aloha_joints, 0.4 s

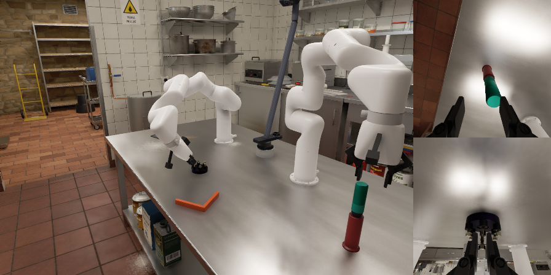R joints 11 55 31 70 -7 94 31, 473 -12 72, -60 -8 -79, 15 -99 -1, 13. L joints 2 0 -61 112 1 68 -39, 303 737 254, 0 0 -100, 34 -94 0, 56. Camera 1022 1076 584, -48 -82 -31, -86 51 -2
[0.035, 0.007, -1.070, 1.961, 0.010, 1.180, -0.689, 0.63, 0.201, 0.952, 0.549, 1.222, -0.115, 1.643, 0.548, 0.15]

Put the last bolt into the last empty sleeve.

[0.035, 0.006, -1.070, 1.961, 0.010, 1.180, -0.689, 0.63, 0.201, 0.952, 0.548, 1.227, -0.116, 1.636, 0.548, 0.00]
